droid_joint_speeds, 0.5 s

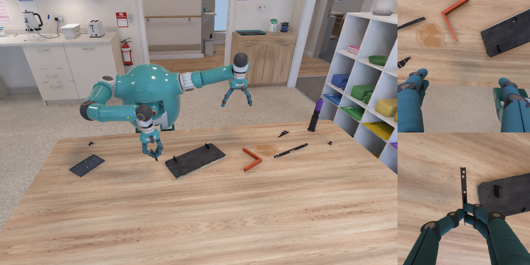R joints 117 33 -66 75 93 -96 -40, 547 30 875, -5 8 -100, -31 95 9, 0, tips 0 -6 145, 12 6 146, -12 6 146. L joints -28 99 87 104 -71 116 -67, 345 480 1019, 0 0 -100, 0 -100 0, 126, tips 0 75 145, 12 -74 147, -12 -74 147. Torso joints 352. Base. Camera 1455 122 1586, -83 11 -55, 13 99 0

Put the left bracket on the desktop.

[0.16, -0.69, -0.06, -1.28, -0.09, 0.08, -0.82, 1.00, 0.000, 0.000, 0.000, 0.000, 0.000, 0.000, 0.000, 0.000, 0.000, 0.00, 0.00, 0.00, 0.00, 0.00, 0.00, 0.00, 0.00, 0.000, 0.000, 0.000, 0.000, 0.000, 0.000, 0.000, 0.000, 0.000, 0.001, 0.000, 0.000, 0.000]
